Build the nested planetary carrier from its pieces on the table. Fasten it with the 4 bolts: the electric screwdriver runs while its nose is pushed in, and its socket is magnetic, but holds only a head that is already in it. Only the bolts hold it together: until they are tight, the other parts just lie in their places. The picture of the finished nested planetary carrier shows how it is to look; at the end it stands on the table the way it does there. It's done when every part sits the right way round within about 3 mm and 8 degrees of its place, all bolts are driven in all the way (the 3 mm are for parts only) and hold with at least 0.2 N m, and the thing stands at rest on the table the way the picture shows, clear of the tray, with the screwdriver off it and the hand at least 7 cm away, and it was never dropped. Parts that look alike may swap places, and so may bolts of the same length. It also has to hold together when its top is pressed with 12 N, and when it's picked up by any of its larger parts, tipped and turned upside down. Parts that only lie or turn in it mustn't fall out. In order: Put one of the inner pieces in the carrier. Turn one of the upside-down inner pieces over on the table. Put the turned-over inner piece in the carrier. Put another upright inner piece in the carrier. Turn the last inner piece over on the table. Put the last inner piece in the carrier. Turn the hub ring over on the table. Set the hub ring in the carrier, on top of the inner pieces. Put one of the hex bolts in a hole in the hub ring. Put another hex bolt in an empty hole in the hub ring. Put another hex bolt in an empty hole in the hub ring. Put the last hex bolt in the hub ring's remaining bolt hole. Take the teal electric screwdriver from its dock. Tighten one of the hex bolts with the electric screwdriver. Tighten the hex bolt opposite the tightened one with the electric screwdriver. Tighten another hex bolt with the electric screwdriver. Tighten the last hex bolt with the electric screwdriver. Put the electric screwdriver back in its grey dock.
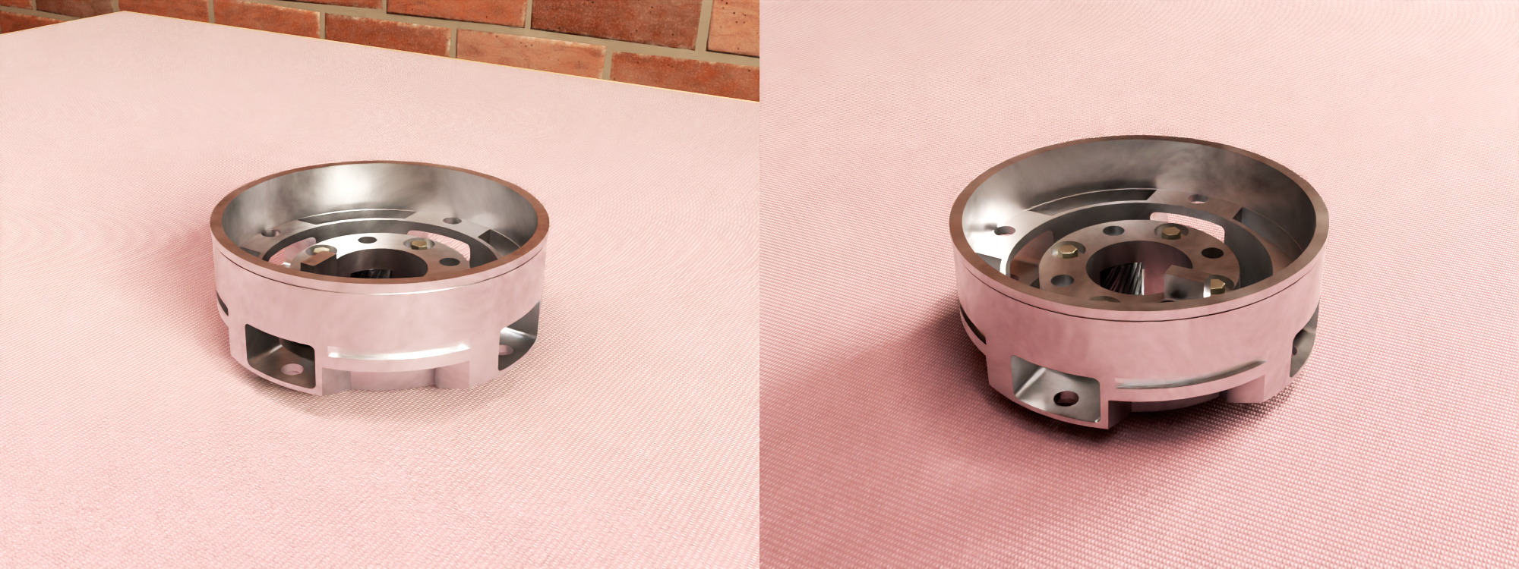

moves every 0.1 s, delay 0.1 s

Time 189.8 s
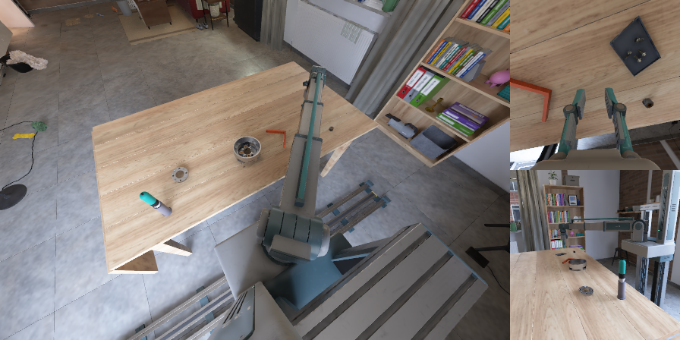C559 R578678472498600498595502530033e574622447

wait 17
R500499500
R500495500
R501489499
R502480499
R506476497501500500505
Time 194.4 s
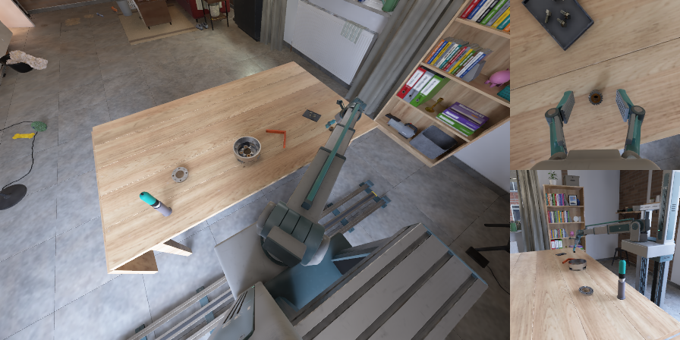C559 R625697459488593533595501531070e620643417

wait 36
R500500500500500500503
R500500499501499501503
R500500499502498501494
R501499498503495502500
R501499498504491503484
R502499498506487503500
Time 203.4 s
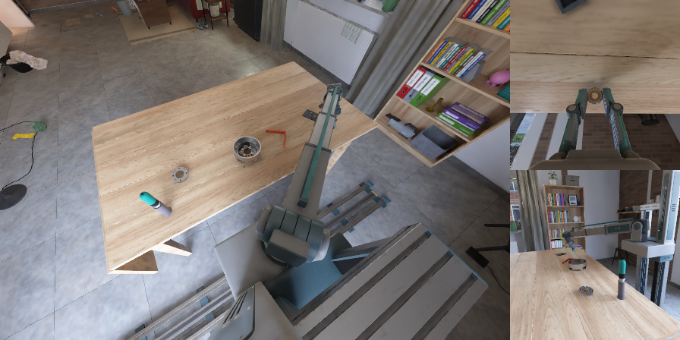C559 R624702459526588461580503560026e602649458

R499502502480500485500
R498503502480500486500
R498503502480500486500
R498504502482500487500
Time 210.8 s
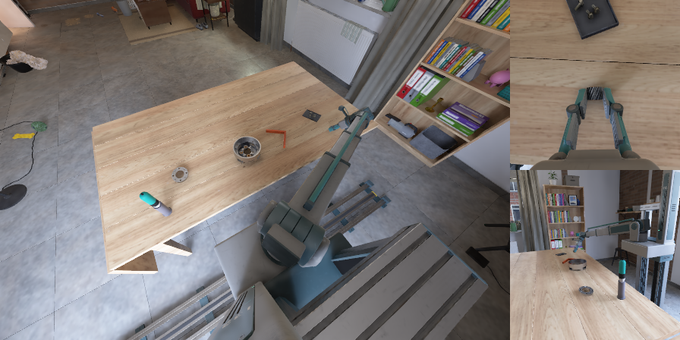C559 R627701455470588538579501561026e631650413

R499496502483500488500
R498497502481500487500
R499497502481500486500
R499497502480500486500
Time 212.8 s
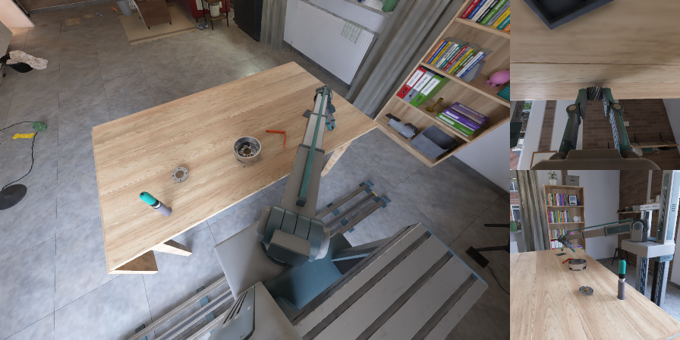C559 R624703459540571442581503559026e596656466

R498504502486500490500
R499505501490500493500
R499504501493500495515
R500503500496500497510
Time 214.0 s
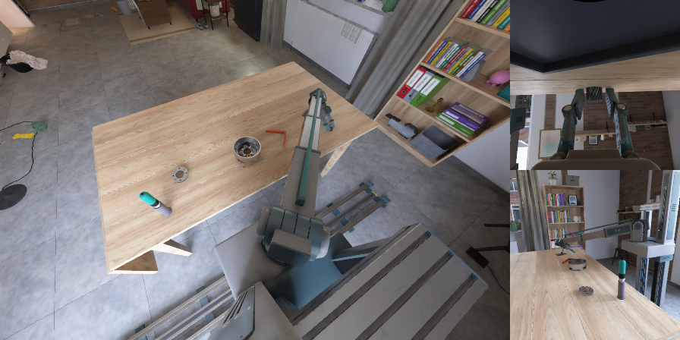C559 R623705459545560434581503559036e593664472

R500496500516500511500
R500494500518500512500
R501495499518500513500
R501496499519500514500
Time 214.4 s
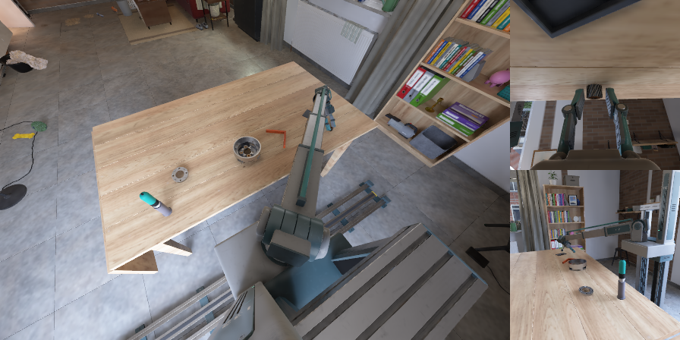C559 R623703459537576447580503559036e597655465

R501496500519500514500
R501497500520500514500
R501498499519500514500
R501498499519500514500
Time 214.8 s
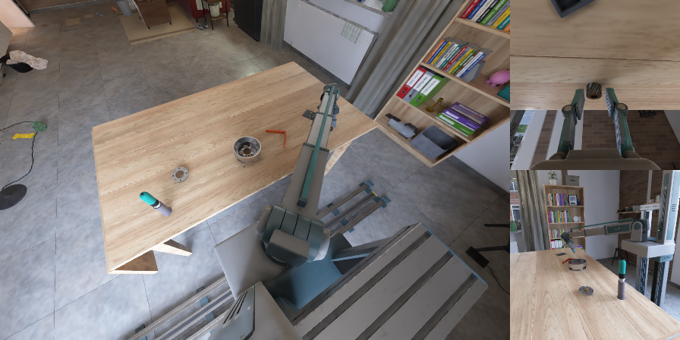C559 R624702459523590464580503560036e604647455

R502498498519500514500
R502499497519500513500
R502499497518500513500
R501499498516500511500
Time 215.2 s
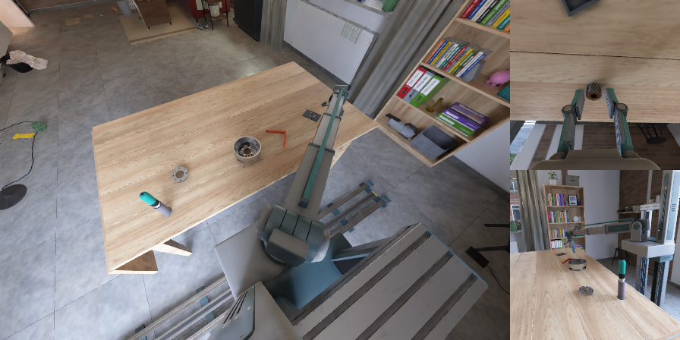C559 R625701458509598483579503561036e611643444

R501499499514500509500
R501500499510500507500
R500500499507500505500
hold
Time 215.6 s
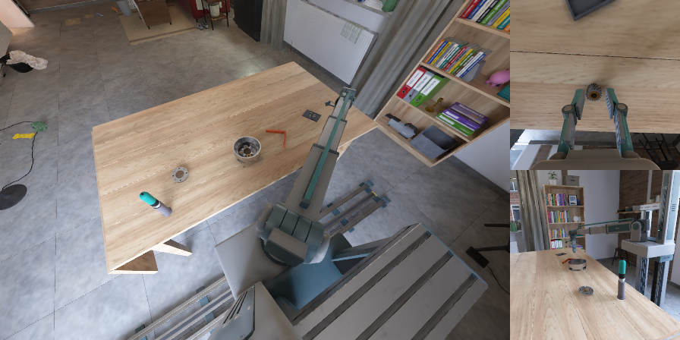C559 R625700458500600496579502561036e616642437

hold
hold
R500500500500500500479
hold
hold
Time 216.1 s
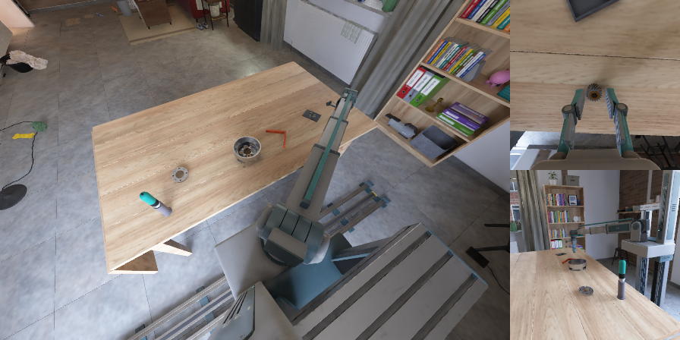C559 R625700457499600497579502561036e616642436

hold
hold
hold
hold
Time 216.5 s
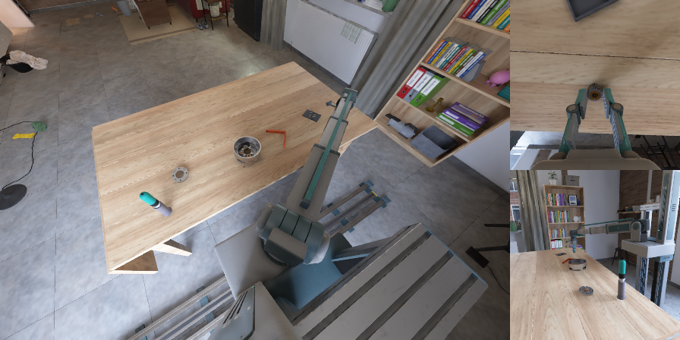C559 R625700457499600497579502561026e616642436

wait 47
R500496500
R500491500
R498481499
R495471498500499500500
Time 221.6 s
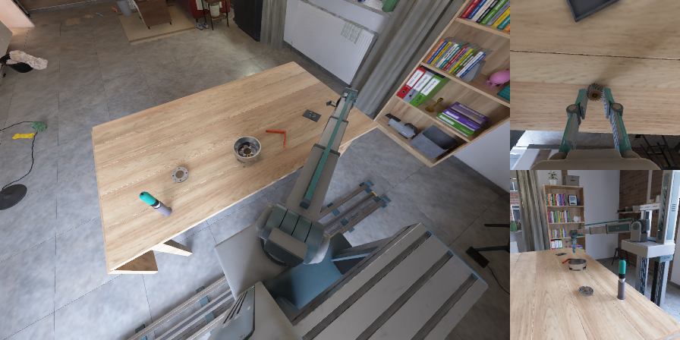C559 R625699457499600497579502561026e616640435

R484470495500496500500
R472474490500493500500
R458482484500489500500
R447487480500486500500
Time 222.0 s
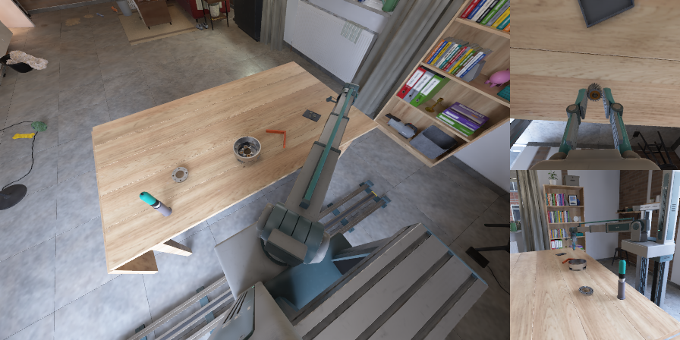C559 R619690455499600497576502565026e609632432

R439492477500484500500
R436495477500483500500
R435496477500483500500
R435497477499483501500
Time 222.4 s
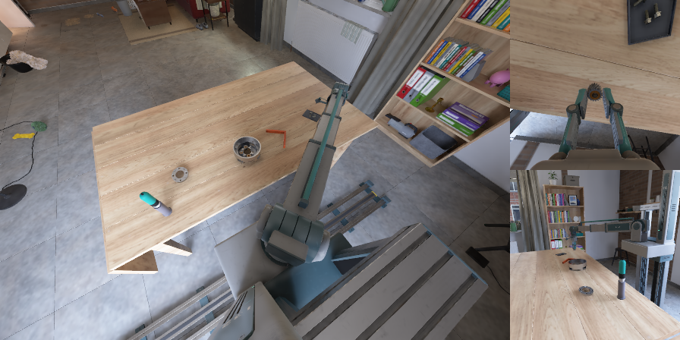C559 R601687448500600498564502577026e591630424

R436496476499483501500
R437495476500483501500
R437495475500482500500
R436495475500482500500
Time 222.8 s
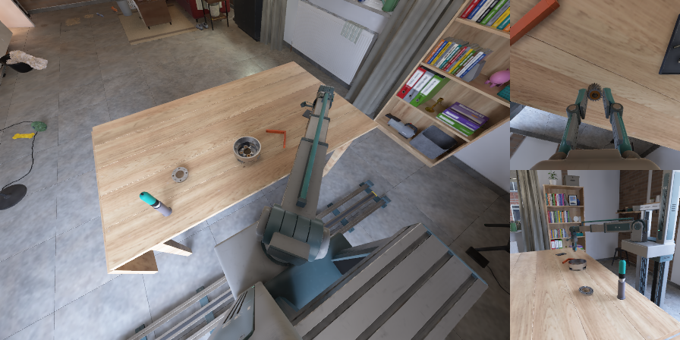C559 R580686439500600497548502588026e573629416

R436495475500482500500
R436495475500483501500
R436494475500483501500
R436493476500483501500
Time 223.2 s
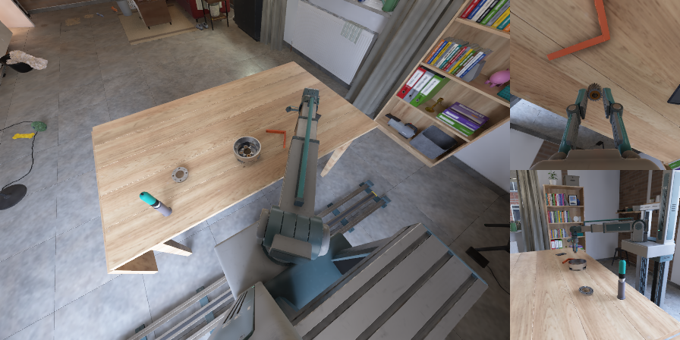C559 R560685431501600497530502595026e555627407

R436493476500483500500
R435494476500483500500
R435494476500482500500
R435495476500482501500
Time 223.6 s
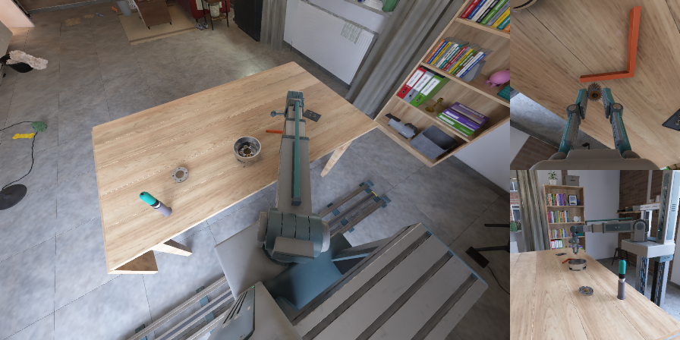C559 R540683422502600498511502599026e537626399

R436495476500483501500
R436495476500483501500
R436494477500483501500
R436494478499483500500
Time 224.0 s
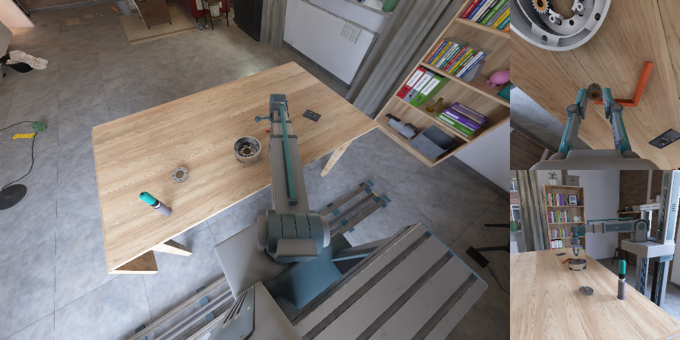C559 R520681414502600498492502600026e520624391

R441495480499484500500
R448496482499486500500
R461497486500489501500
R473498490500493501500
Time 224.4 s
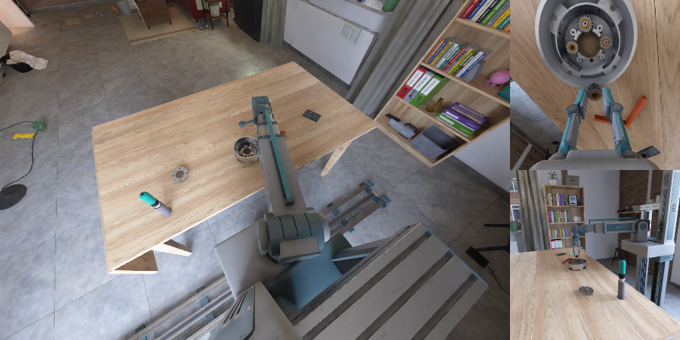C559 R502679408503600498475503597026e506623385

R484498494500496501500
hold
hold
hold
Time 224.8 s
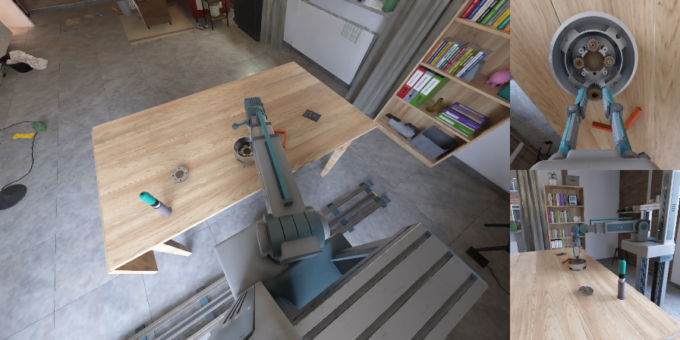C559 R497679406502600498470503595026e503623384

hold
R500500500
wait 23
R500501500
R500504500
R500509499
R500519499
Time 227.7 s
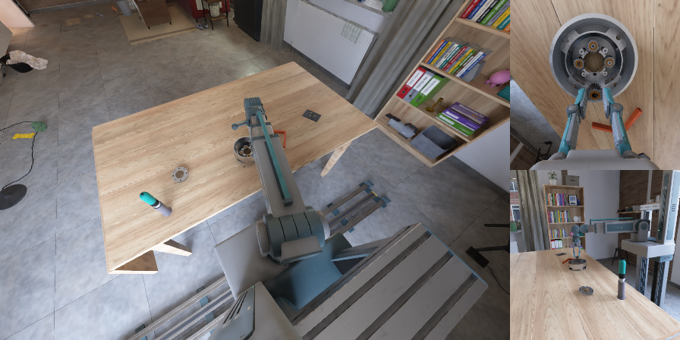C559 R497679405502600498470503595026e503624384

R499528499
R499532500
R500532500
R500528500
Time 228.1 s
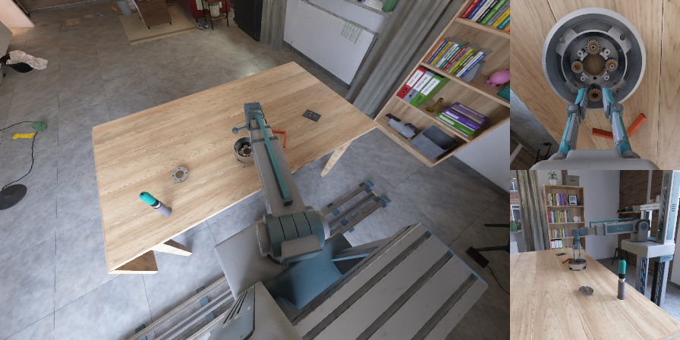C559 R496688405502600498470503595026e503631384

R500525500
R500518500
R500513499500499500515
R500507499500499500507
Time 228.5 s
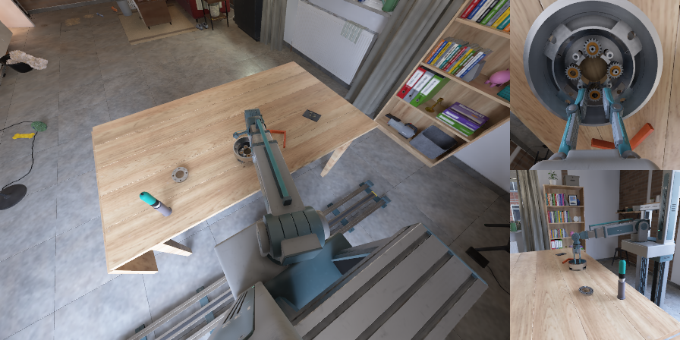C559 R496696405502600498470503595026e503637384

hold
hold
hold
hold
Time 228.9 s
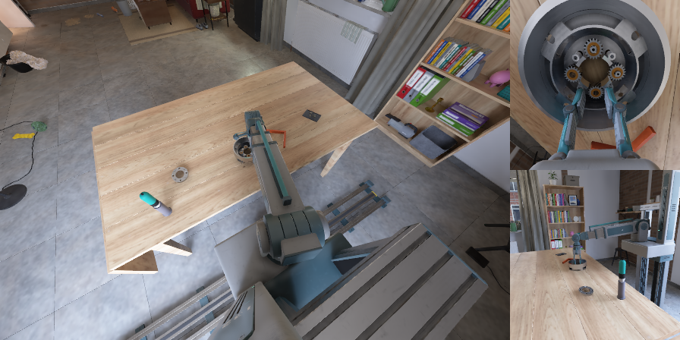C559 R497697405502600498469502595033e503637384

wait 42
R500497500
R500492500
R499482500
R498470500500500500503
R491466497
